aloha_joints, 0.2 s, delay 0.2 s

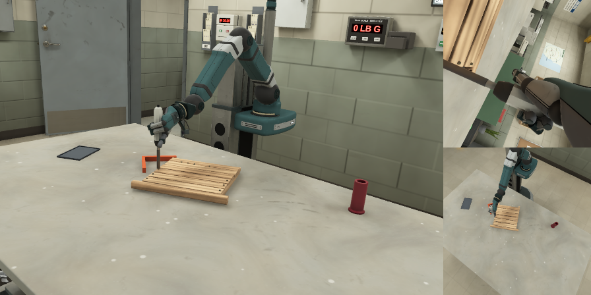R joints 90 41 95 -35 -72, 38 -745 159, -57 -75 -34, 76 -63 12, 0, tips 65 96 79, 21 32 68, 4 34 59. Torso joints 508. Base. Camera 977 -1580 501, -57 77 -29, 79 60 6
[1.565, 0.716, 1.665, -0.609, -1.260, 0.00, 0.065, 0.096, 0.079, 0.021, 0.032, 0.068, 0.004, 0.034, 0.059, 0.508, 0.000, 0.000, 0.000]

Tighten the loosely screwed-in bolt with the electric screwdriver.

[1.564, 0.715, 1.666, -0.607, -1.258, 0.00, 0.064, 0.095, 0.079, 0.022, 0.034, 0.063, 0.005, 0.038, 0.054, 0.508, 0.000, 0.000, 0.000]
